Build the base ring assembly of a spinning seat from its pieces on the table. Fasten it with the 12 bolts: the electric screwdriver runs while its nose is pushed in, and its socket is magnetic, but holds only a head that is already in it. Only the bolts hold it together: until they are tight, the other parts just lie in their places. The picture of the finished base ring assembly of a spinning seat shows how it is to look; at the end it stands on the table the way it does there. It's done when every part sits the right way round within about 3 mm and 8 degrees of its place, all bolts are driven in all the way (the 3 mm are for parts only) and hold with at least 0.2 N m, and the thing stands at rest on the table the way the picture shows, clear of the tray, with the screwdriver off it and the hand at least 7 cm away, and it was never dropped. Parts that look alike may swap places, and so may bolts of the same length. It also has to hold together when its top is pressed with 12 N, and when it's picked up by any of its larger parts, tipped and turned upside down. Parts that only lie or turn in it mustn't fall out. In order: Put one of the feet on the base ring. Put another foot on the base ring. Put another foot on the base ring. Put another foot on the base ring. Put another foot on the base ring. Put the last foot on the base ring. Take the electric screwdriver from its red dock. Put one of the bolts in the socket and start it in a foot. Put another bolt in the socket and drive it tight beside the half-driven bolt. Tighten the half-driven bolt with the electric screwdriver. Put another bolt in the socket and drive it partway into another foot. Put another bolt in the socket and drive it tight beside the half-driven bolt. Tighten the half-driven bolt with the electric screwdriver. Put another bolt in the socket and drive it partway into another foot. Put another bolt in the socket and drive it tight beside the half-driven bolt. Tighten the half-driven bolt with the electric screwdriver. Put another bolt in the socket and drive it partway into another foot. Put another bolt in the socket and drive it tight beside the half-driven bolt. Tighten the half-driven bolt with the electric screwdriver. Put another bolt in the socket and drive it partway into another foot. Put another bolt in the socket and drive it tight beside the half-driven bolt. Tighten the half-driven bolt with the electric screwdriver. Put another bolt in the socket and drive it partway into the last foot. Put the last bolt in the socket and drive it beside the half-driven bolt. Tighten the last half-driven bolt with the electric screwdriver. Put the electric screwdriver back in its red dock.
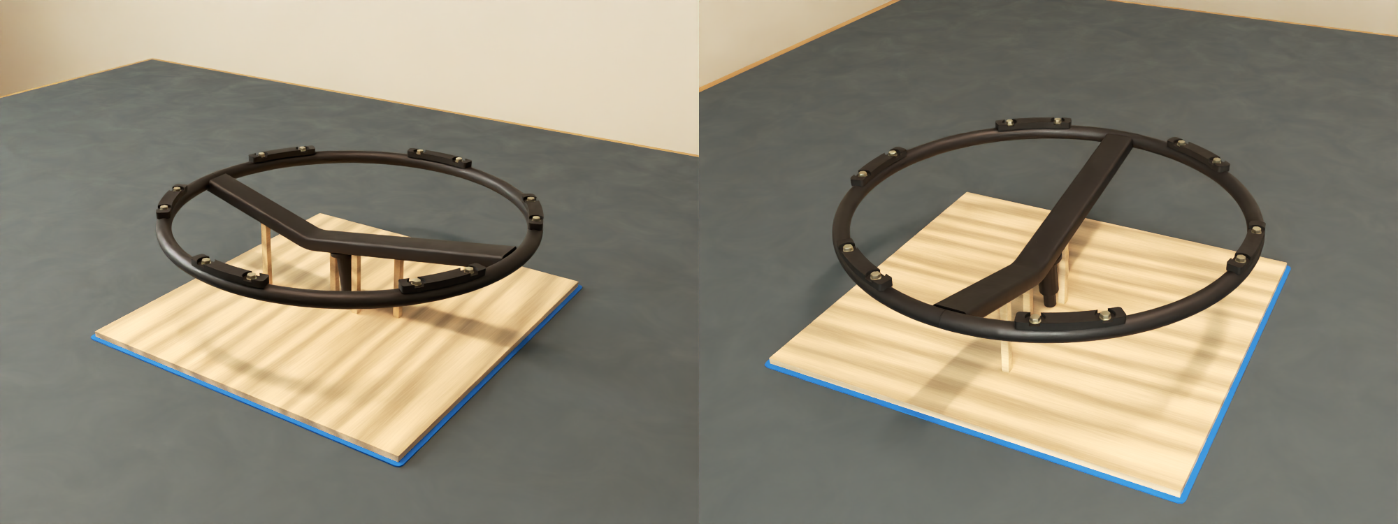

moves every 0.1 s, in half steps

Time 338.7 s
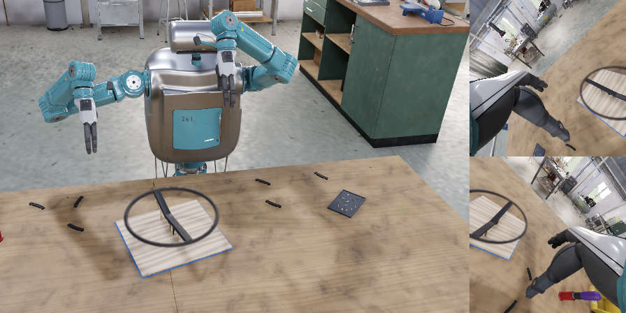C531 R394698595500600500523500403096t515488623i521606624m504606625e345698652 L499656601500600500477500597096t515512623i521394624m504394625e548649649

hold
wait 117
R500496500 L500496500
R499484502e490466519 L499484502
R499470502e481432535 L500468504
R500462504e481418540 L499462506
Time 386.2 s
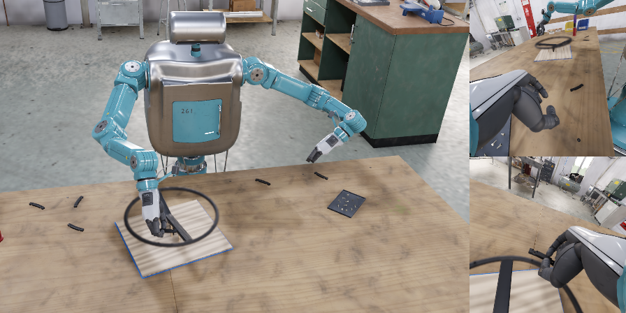C531 R458740531531595498491501400000t518536606i518558607m506545566e403704616 L588745653458587526557502582012t517472606i518434607m506456574e598709724

R495520488496498507500 L575568525486522476500
R497516496 L576570523486522476500
R500510500 L571568520486522479500
R500504500 L562560515487518482500
L547544510490514485500
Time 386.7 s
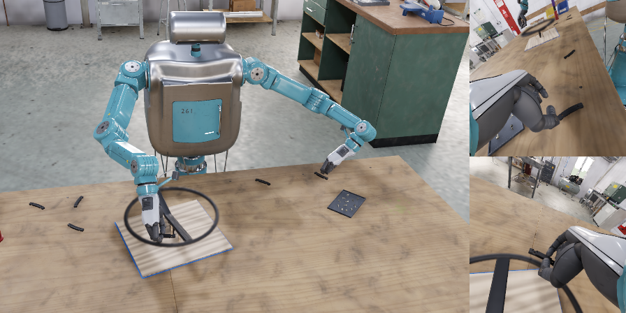C531 R457743530529596497492500400000t518536606i518558607m506545566e404705616 L607762659479595521571501570012t517472606i518434607m506456574e597711721

L531528505494510490500
L517514502497504494500
hold
hold
hold
hold
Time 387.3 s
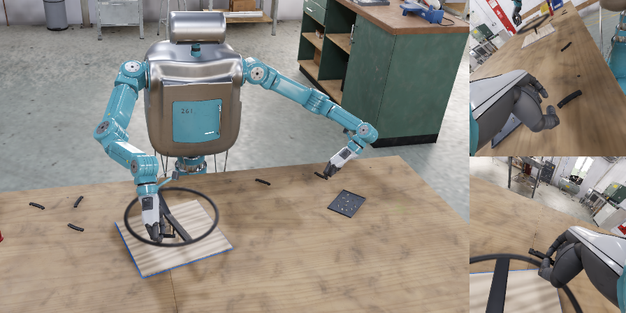C531 R457742530529596497491500400000t518536606i518558607m506545566e404705616 L610765659483597519573499568012t517472606i518434607m506456574e597712719

hold
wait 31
R500504500497498501500
R500508500
R500510500496498500500
R500512500496498500500
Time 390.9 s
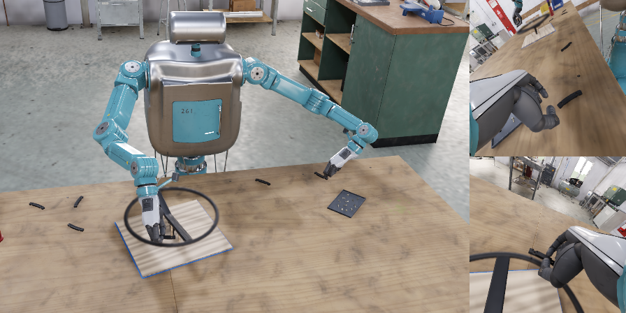C531 R457744530529596495493497400000t518536606i518558607m506545566e403706617 L610765659483597519573499568012t517472606i518434607m506456574e597712719

R499512502496498500500e489504503
R500510500495496502500
R500510500495496502500
R500512500496498500500
R500510500496498500500
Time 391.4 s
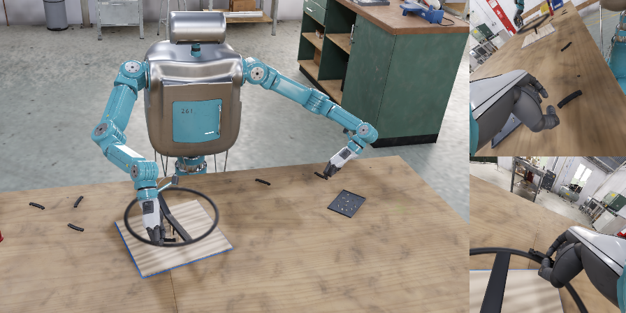C531 R457747530528596492496493400000t518536606i518558607m506545566e402708618 L610765659483597519573499568012t517472606i518434607m506456574e597712719

R500510500
R500508500
R500508500
R500506500
hold
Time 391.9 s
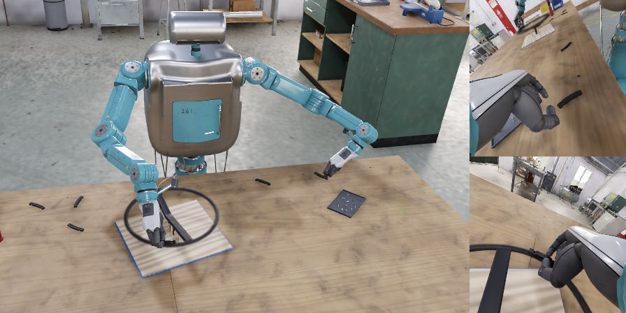C531 R457749530528596491496492400000t518536606i518558607m506545566e401709618 L610765659483597519573499568012t517472606i518434607m506456574e597712719

R500502500
R500504500
hold
R499504502
R500504500
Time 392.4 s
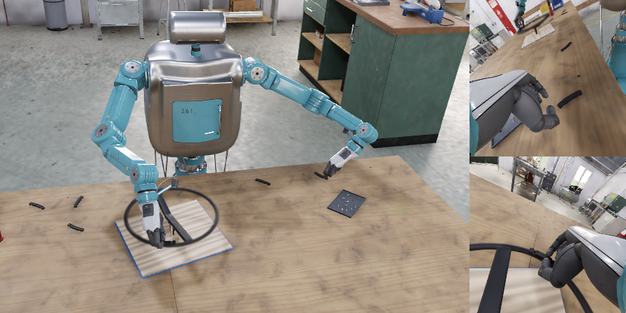C531 R457750530528595491496492400000t518536606i518558607m506545566e402709618 L610765659483597519573499568012t517472606i518434607m506456574e597712719

R500500500
hold
hold
hold
hold
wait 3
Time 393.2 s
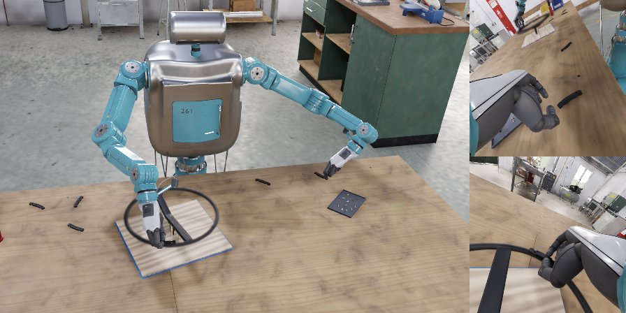C531 R457749530528596491496492400000t518536606i518558607m506545566e402709618 L610765659483597519573499568012t517472606i518434607m506456574e597712719

hold
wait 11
Ri500498500
hold
hold
hold
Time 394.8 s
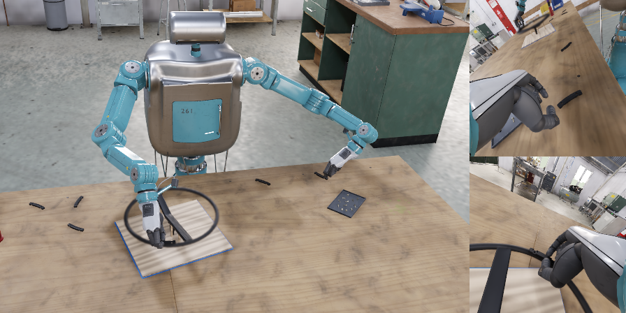C531 R457749530528596491496492400000t518536606i518558607m506545566e402709618 L610765659483597519573499568012t517472606i518434607m506456574e597712719

hold
hold
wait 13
Rt500502500
hold
hold
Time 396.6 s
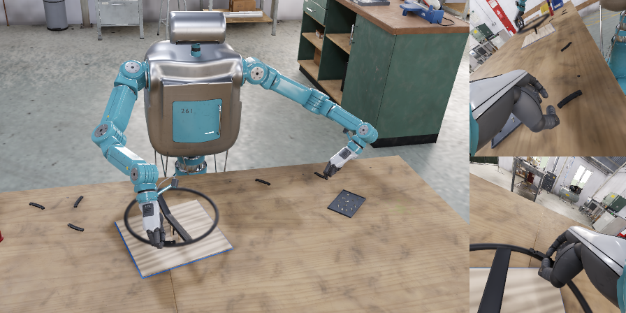C531 R457749530528596491496492400000t518536606i518558607m506545566e402709618 L610765659483597519573499568012t517472606i518434607m506456574e597712719

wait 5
Rt500501500i500499500
Rt500499500i500501500
hold
Rt500498500i500502500
Rt500497500i500503500
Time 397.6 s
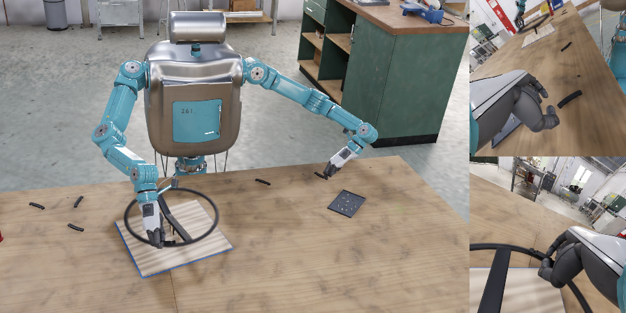C531 R457749530528596491496492400002t518535606i518559607m506545566e402709618 L610765659483597519573499568012t517472606i518434607m506456574e597712719

Rt500494501i499506500m500500501
Rt499491500i499509500m500499504
Rt499492500i499507500m500499505
Rm500500505
Rm500500504
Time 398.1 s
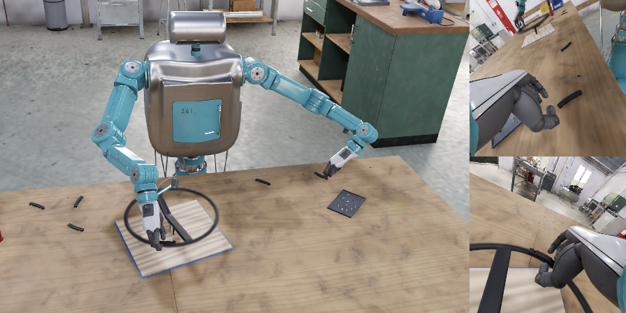C531 R457750530528596491496492400016t517525606i517569607m506544571e402709618 L610765659483597519573499568012t517472606i518434607m506456574e597712719

Rm500500503
hold
R500494500m500500501 L494502506
R498488499m500500501 L486506513500502500500
R491472500 L475512525500504500500
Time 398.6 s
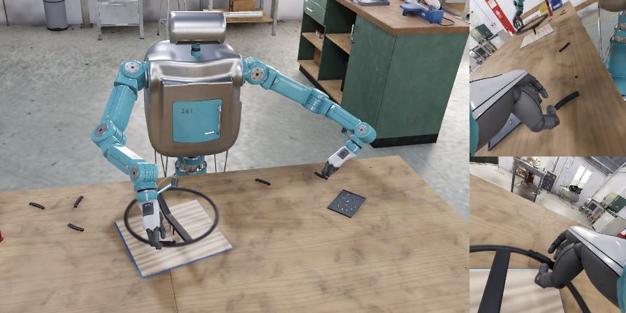C531 R457748530528596492496492400017t517525606i517569607m506544574e401709618 L608766661483597519574499567012t517472606i518434607m506456574e597712721

R486458501 L465516531500504500500
R481456501 L461518534500504500500
R479466500 L466518529
R486482501 L478520520
L491522509499502502500
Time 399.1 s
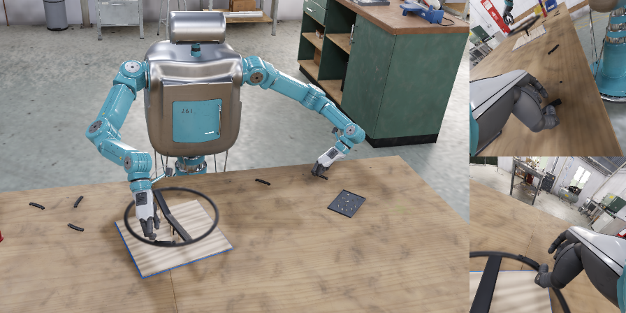C531 R453739531528596491496492400017t517525606i517569607m506544574e397706618 L600770668484597520575499566012t517472606i518434607m506456574e595712732

L498518504
L500512500
hold
hold
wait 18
L500502500
